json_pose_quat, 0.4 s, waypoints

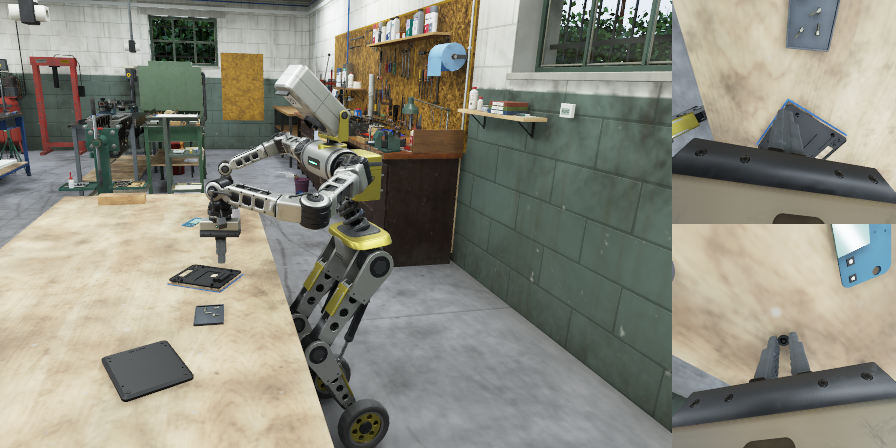R 309 -591 789, 0 0 -100, 71 -70 0, 15. L 489 240 873, 0 0 -100, 94 -35 0, 0. Base. Camera 746 1672 1395, -38 -88 -28, -92 39 2
{"right": {"position": [0.309, -0.591, 0.789], "rotation": [0.001, 0.923, 0.384, -0.001], "gripper": 0.015}, "left": {"position": [0.489, 0.240, 0.873], "rotation": [0.001, -0.821, -0.571, -0.002], "gripper": 0.000}, "base": [0.000, 0.000, 0.000]}

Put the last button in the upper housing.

{"right": {"position": [0.318, -0.574, 0.873], "rotation": [0.001, 0.922, 0.388, 0.000], "gripper": 0.009}}
